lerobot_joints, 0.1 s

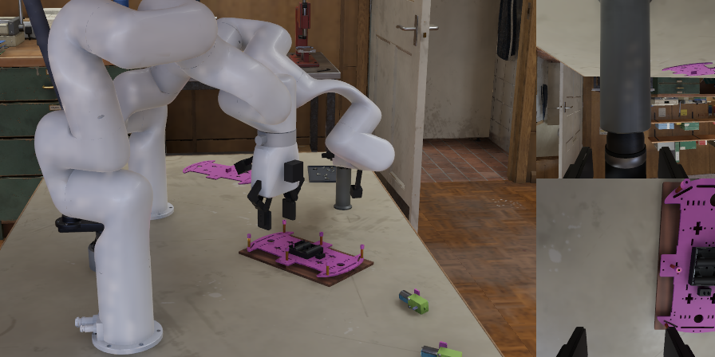R joints 62 -19 -26 147 -11 50 -89, 348 -127 152, 0 1 -100, 74 68 0, 65. L joints 53 48 -35 93 -37 88 -49, 564 314 148, -11 96 -26, -99 -11 0, 56. Camera 208 -1636 709, 8 95 -30, 100 -8 0
{"right_j1.pos": 61.6, "right_j2.pos": -18.7, "right_j3.pos": -26.1, "right_j4.pos": 147.3, "right_j5.pos": -10.8, "right_j6.pos": 50.0, "right_j7.pos": -89.2, "right_grip.pos": 73, "left_j1.pos": 53.3, "left_j2.pos": 48.3, "left_j3.pos": -35.4, "left_j4.pos": 93.0, "left_j5.pos": -37.4, "left_j6.pos": 88.2, "left_j7.pos": -49.2, "left_grip.pos": 63}

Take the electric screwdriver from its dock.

{"right_j1.pos": 61.6, "right_j2.pos": -18.7, "right_j3.pos": -25.9, "right_j4.pos": 147.4, "right_j5.pos": -11.0, "right_j6.pos": 49.9, "right_j7.pos": -89.0, "right_grip.pos": 73, "left_j1.pos": 53.1, "left_j2.pos": 47.9, "left_j3.pos": -35.5, "left_j4.pos": 93.9, "left_j5.pos": -37.7, "left_j6.pos": 87.3, "left_j7.pos": -48.9, "left_grip.pos": 63}
